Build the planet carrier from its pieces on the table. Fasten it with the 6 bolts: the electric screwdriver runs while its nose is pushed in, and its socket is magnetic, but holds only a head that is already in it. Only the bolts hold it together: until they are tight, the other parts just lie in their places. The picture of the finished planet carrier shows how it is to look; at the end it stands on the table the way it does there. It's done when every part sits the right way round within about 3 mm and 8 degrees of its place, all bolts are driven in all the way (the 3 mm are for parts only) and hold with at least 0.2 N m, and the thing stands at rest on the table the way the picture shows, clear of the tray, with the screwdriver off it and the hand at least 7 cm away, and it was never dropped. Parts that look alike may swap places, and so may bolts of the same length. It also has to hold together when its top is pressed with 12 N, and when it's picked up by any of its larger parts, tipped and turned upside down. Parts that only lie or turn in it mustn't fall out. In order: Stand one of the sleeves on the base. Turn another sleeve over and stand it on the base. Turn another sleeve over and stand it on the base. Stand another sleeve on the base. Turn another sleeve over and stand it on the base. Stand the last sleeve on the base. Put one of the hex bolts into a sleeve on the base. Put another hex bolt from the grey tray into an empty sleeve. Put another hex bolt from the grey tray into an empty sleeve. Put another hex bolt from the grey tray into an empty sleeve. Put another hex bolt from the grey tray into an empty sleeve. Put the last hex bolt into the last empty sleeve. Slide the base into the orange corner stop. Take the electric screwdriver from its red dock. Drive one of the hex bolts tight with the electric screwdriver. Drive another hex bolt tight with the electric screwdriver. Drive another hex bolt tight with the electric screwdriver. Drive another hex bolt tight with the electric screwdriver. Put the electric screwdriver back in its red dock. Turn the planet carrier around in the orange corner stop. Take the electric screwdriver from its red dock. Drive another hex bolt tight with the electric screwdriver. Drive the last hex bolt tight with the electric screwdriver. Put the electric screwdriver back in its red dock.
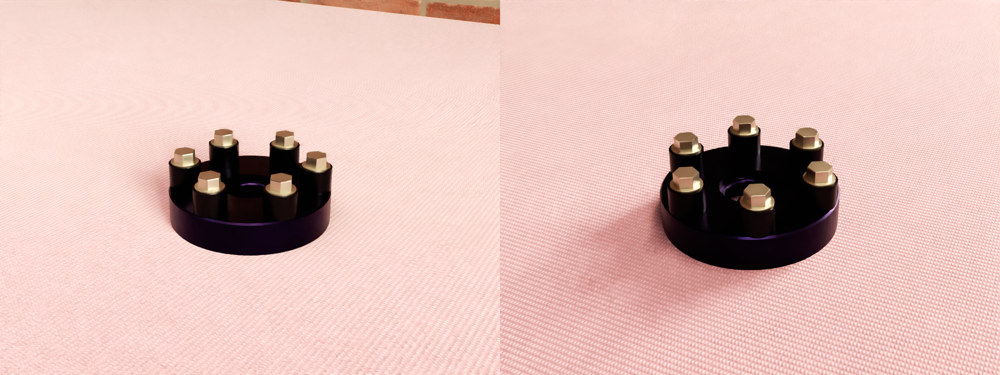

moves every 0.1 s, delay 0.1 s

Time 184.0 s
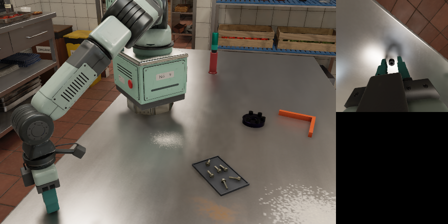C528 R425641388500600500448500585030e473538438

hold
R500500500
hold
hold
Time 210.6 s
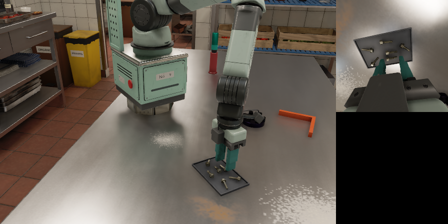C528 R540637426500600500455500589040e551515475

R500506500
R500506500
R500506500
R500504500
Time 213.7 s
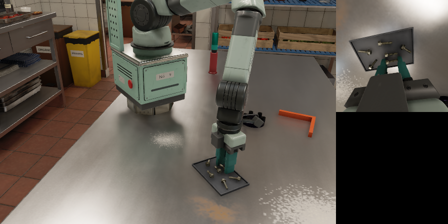C528 R540640426500600500455500589032e551517474

R502483503500498500500
R506490509500496500500
R511497519500493500500
R517501530500489500500
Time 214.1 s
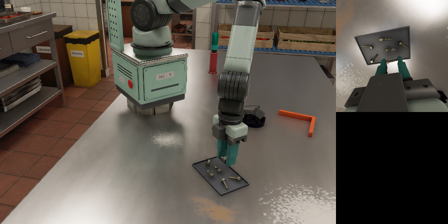C528 R541634428500600500452500587032e551511479

R523503538500486500500
R525503541500485500500
R523504539500486500500
R520506533500488500500
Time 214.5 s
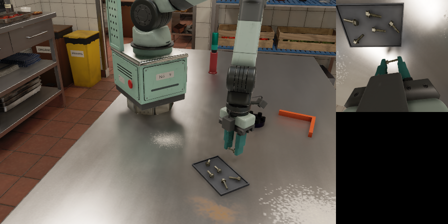C528 R551635444500600500435500576032e555506488

R514508524500491500500
R507510513501495500500
R503511506
R501511502500499500500
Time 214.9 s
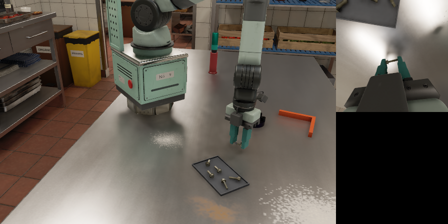C528 R556638452500600500427500569032e557508490

R500509500
R500505499
R500502500500500500515
R500501500500500500508
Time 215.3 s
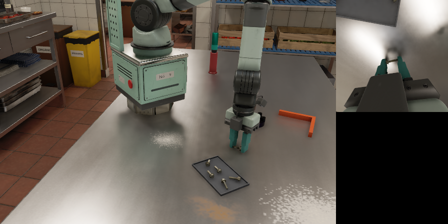C528 R556641453500600500427500568032e557509488

hold
hold
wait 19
R500499500
R500497500
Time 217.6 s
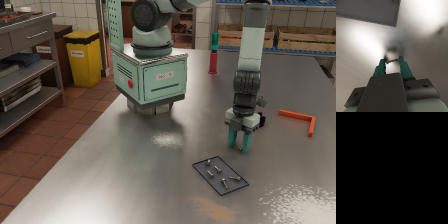C528 R556642453500600500427500568040e557510488

R500494500
R500490500
R500490501500499500500
R500494500501496499500
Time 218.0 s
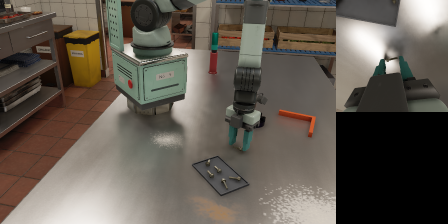C528 R556638453500600500426500568040e556507490

R500497499502492498481
R500499499504488497500
R500499500505486497500
R500499500506484497500
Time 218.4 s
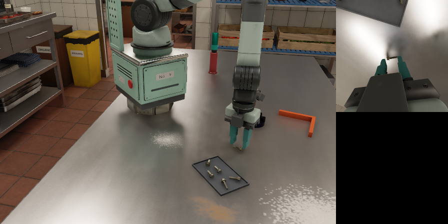C528 R556637453503600504418500558025e554506487

R500499499506483496500
R500500499506482496500
R499499499507482497500
R500499500507482498500
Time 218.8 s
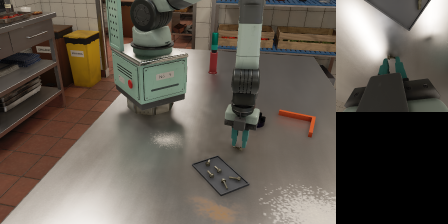C528 R556637452506599515405500532021e550506480

R500500500507482499500
R500500500507482499500
R500499499507482499500
R500499499507483500500
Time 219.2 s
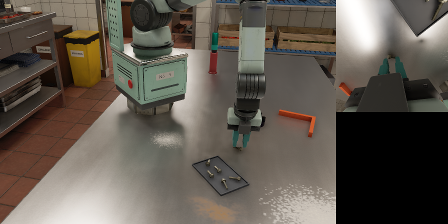C528 R556637452502596526400500506021e549509477

R499499499507483500500
R499499499507482500500
R500499499507482501500
R500499500507482502500
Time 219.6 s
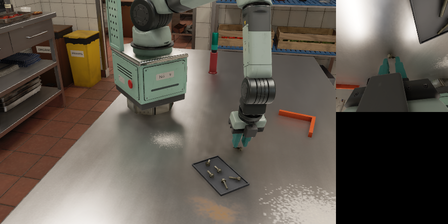C528 R556636452493593536402500480021e550514475

R500499500506483502500e508513502
R500500500506483502500
R500499499506482503500
R499499499506482503500
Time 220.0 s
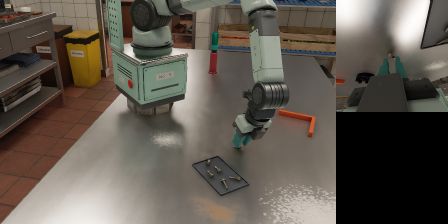C528 R555636451480589540411500455021e553519476

R500499499506483503500
R500500500506483504500
R501500499505483504500
R500500499504486504500
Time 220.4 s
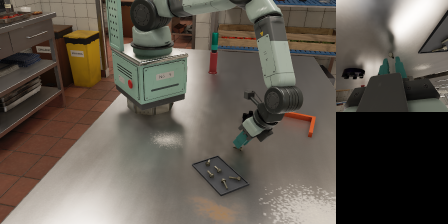C528 R556636451465584541424500434021e556525477

R500500500503490503500
R500500500502494502500
R500500500
R500500500500499500500
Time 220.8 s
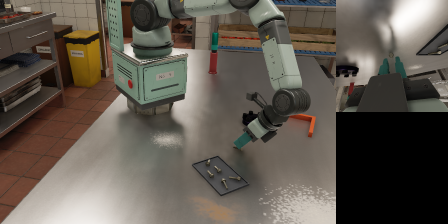C528 R556636451458582539431500427021e557527478

hold
hold
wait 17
R500503500
R500505499
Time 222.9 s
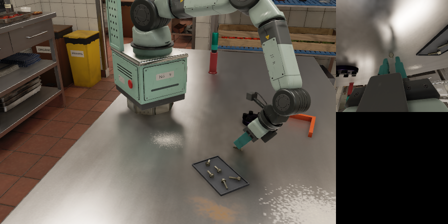C528 R556636451458582539432500427021e557527478

R500506500
R500506500
R500506500
R499505500
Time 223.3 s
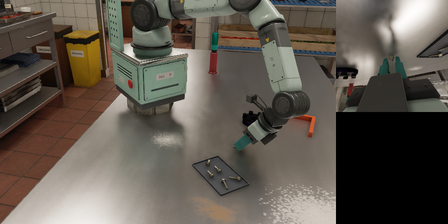C528 R556638451458582539432500427021e557529477

R499504500
R500503500
R500503500
R500503500
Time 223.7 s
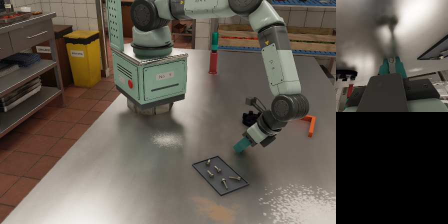C528 R555640451458582539432500427021e557530477

R500500500
hold
hold
hold
hold
hold
R500500500500500500479
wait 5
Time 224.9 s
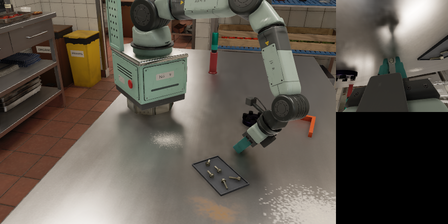C528 R555640451458582539432500427021e557530477

hold
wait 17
R500499500
R500492500
R500484500
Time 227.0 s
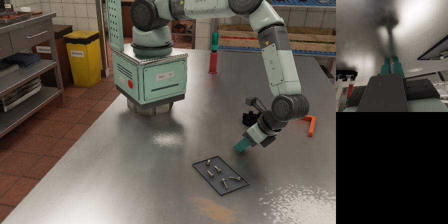C528 R555639451458582539432500427013e557529477

R500475501
R501472503499500499500
R504479507497501497500
R507489514495501495500
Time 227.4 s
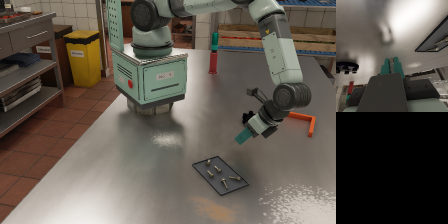C528 R556631451459583538432500427013e556522479

R510494523492502491500
R513494529488502488500
R515494533486503487500
R516494535486503486500
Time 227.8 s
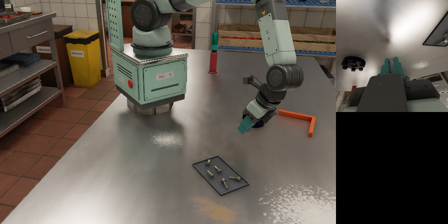C528 R559627460470591529430500429013e556509487

R515494535486503486500
R515494535486502486500
R515494535486502487500
R516493536485503486500
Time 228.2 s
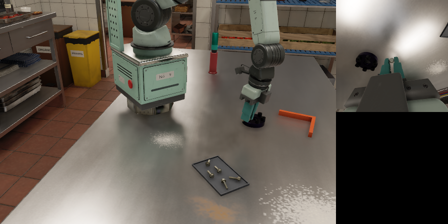C528 R567624477493599508427500432013e552491503

R515493534485503487500
R514494533485503487500
R515495534485502487500
R515496533485502487500
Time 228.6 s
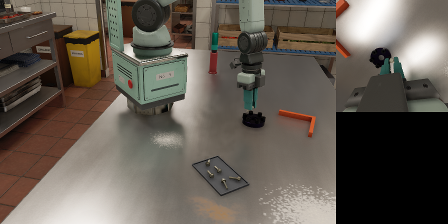C528 R573622491512598486424500435013e549485512

R514499530487502489500
R510505523489502491500
R507514516493501494500
R504519508496501497500
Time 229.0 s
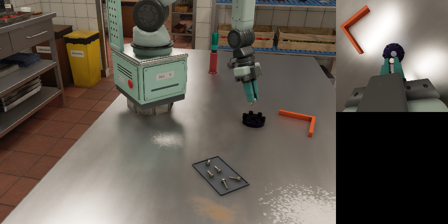C528 R577622502525592470422500437013e552487519

R502516503
R500509501
R500504500
hold
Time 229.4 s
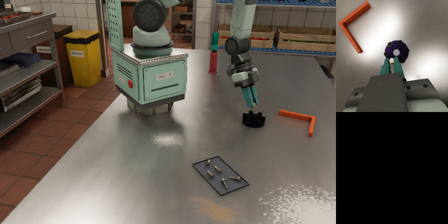C528 R578628504527590466422500438013e558494520

hold
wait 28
R499501500
R499502500
hold
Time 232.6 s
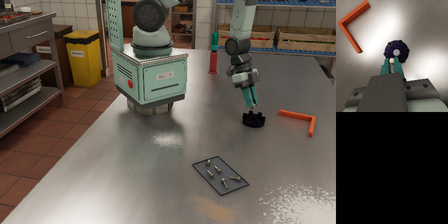C528 R578629504527590466422500438013e558494520

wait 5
R500501501
R500502501
R500502501
R501502500
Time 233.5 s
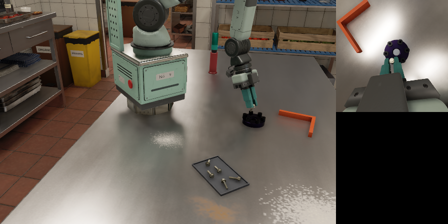C528 R578629505527590466422500438013e558495520

R501502499499500499500
R499502499497500498500
R499501500495500495500
R500501501492500493500
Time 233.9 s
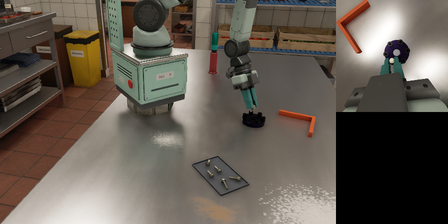C528 R578630504529589464422500438013e560497520

R499502501489500491500
R498502502487500490500
R498501503488500490500
R498501503489500492500
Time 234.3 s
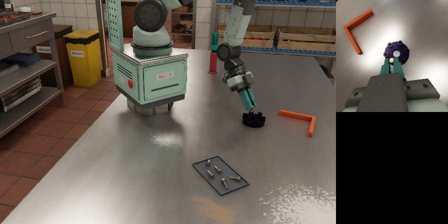C528 R578631505540578451422500438013e565506529

R498502501492500494500
R499502500
R500502500
hold
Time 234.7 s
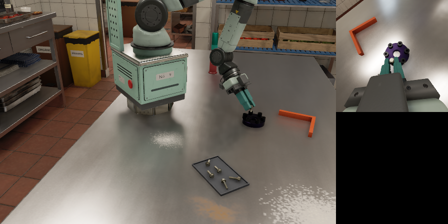C528 R577631506545570444422500438013e568511533

R500500500
hold
hold
Re496499534
hold
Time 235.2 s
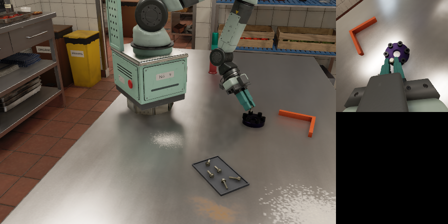C528 R577632505545570444422500438013e567511538

R501502501
R500505499
R500506500
R500505500
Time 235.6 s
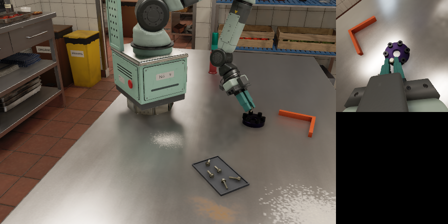C528 R577633505545570444422500438013e567512542

hold
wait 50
R500500500500500500515
R500500500500500500508
hold
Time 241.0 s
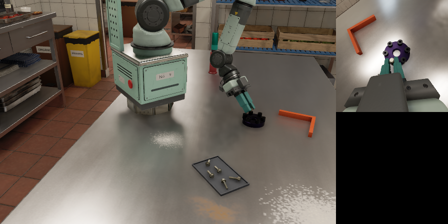C528 R577634505545570444422500438013e568513542

hold
hold
hold
hold
R500495500
